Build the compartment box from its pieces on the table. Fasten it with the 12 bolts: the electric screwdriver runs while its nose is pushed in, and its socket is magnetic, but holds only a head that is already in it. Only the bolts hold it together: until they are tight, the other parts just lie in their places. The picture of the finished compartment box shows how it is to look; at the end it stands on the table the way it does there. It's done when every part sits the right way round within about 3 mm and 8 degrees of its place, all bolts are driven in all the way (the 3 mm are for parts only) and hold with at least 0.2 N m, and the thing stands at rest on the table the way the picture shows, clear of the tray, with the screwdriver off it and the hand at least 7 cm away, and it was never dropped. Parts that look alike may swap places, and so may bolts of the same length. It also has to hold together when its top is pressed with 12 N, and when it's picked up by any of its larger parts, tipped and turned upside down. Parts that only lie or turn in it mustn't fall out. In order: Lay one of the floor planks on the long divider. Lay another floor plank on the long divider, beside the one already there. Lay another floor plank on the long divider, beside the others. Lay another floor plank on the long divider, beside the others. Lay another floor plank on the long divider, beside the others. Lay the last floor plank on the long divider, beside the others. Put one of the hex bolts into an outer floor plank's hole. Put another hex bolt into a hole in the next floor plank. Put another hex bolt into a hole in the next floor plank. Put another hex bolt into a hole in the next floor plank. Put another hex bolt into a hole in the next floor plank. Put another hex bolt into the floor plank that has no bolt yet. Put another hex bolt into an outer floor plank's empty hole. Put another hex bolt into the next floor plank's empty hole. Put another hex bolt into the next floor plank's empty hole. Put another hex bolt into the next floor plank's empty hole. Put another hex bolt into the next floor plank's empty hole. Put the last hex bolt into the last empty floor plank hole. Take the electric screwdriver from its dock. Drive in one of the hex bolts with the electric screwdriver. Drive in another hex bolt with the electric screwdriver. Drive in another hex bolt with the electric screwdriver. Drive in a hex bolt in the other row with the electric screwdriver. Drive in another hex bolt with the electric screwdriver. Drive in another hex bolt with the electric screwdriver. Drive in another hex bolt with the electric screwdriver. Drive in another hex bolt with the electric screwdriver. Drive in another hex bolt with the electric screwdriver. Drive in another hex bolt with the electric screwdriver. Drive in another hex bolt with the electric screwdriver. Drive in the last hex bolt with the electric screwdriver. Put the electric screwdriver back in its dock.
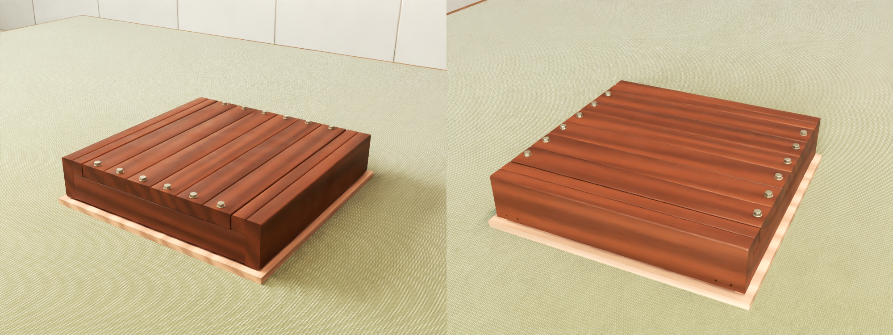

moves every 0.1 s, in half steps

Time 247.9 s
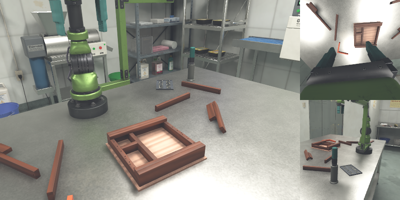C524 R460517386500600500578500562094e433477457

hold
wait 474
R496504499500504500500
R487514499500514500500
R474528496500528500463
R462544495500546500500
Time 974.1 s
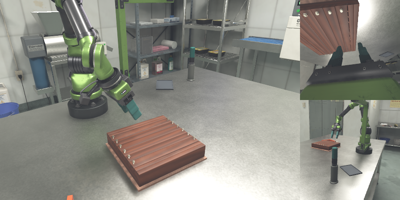C524 R487580404536588531438498579049e430482436

R575464567503488495500
R574468569503486495500
R572470570501486498500
R572470571501486498500
R571472574503486495500
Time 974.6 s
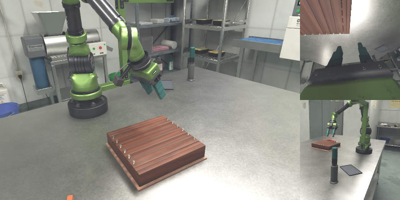C524 R507572423534586537429498570049e436480443

R567474577503488495500
R566476579503488497500
R564478582503488497500
R563480584503488497500
R561480586501488498500
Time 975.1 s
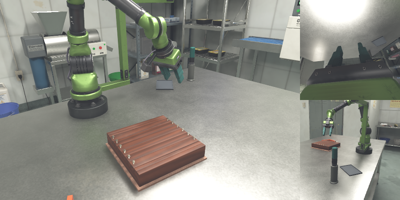C524 R524566444532585543421498562049e441480444

R559480587501488498500
R553482588503488497500
R551484589503488497500
R548484591503488497500
R547484594503488497500
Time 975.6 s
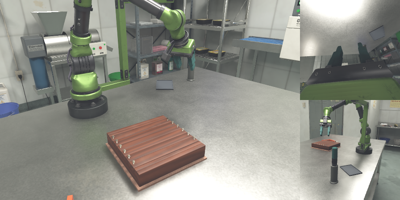C524 R538561468528583548415498552049e449483443

R545486594503488497500
R543488595501488498500
R539488598501488498500
R534490601503488497500
R532492601503490497500
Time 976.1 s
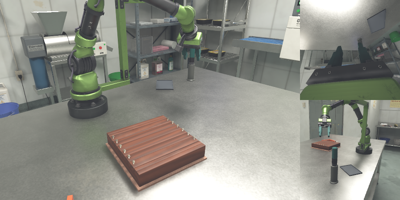C524 R548558495524582553409499542049e462487445

R532492601503490497500
R529492600503488497500
R526494601503488497500
R522498602503488497500
R518502603503488497500
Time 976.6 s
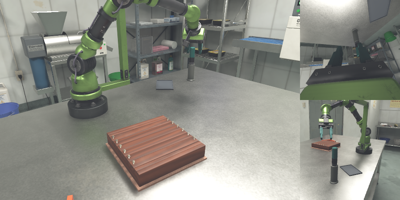C524 R555557522519580557405500532049e476493453

R514504604504490499500
R512504604504490499500
R513504598503490497500
R512504586501490498500
R507504564502492500500
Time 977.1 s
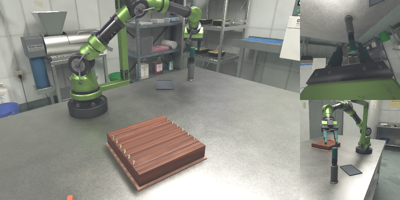C524 R558558547514578560403500523049e487502466

R504502544
R503502522501498498500
hold
R500500500
hold
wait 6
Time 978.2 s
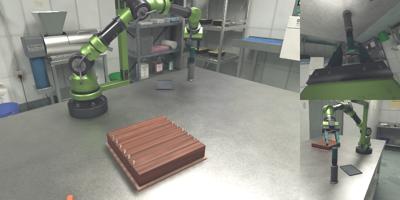C524 R559558552514578561402500521049e489504470

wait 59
R500502502
R501506506498502500503
R501514512498504500500
R502522518496506501497
R504530524496506501500
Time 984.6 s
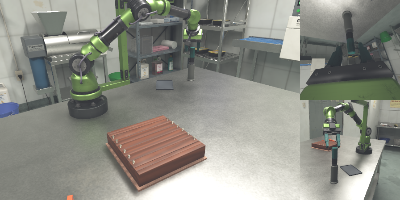C524 R559562555515579559403500524052e490505472

R505536532498504500493e515522521
R506542534498504500500e523534517
R508546535e528542514
R508544533
R507540529e522540513
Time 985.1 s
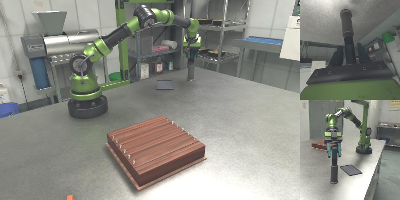C524 R561573563516580558404500526045e495514477

R507534523
R508528517e514530509
R503518514
R502510508
R503504503e506510499
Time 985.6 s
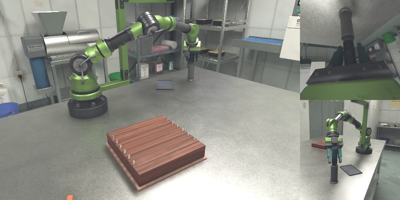C524 R562578567516580558404500527045e498520480

hold
hold
R498500500500500500460
R498500500500500500460
R500500500500500500460
hold
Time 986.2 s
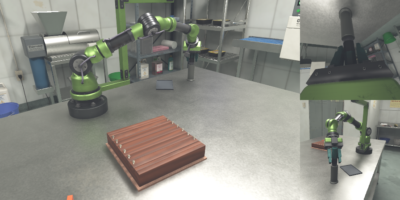C524 R562579567516580558404500527032e499521479

R500500500500500500468
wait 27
R500496500
R500488500
R500474500
R500458500
